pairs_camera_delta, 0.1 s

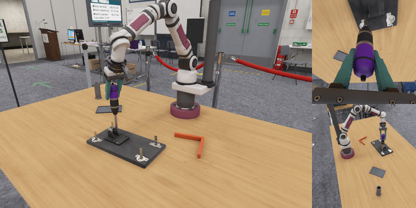R -183 -36 821, -25 73 64, -80 23 -56, 36. Camera 1232, 0 -93 -38

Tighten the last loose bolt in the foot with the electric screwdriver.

position x=+1 y=+1 z=+0 rotation rx=+0.0 ry=-0.1 rz=+0.4 grip=-10
